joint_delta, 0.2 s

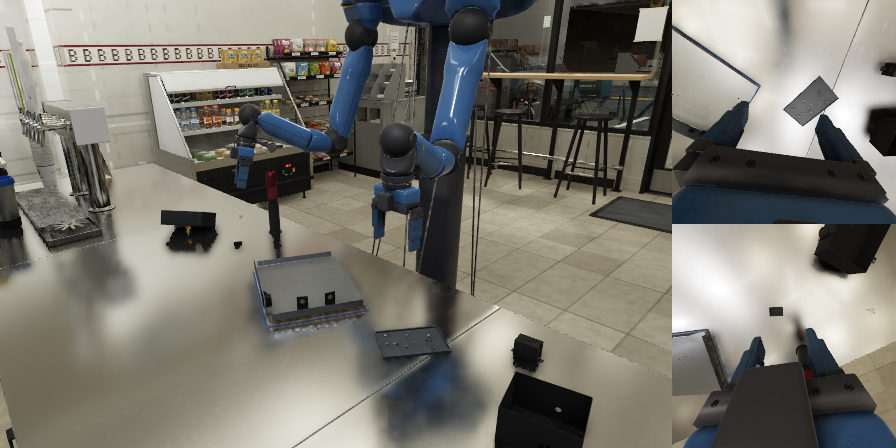R joints 16 12 105 1 -103 7, 525 -344 206, 24 -6 -97, -38 -92 -4, 60. L joints 17 21 93 0 -114 -17, 527 357 207, -1 0 -100, 0 100 0, 94. Torso joints 755. Base. Camera 1242 989 597, -61 -71 -35, -76 66 -3

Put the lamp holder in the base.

R559510463493522488500
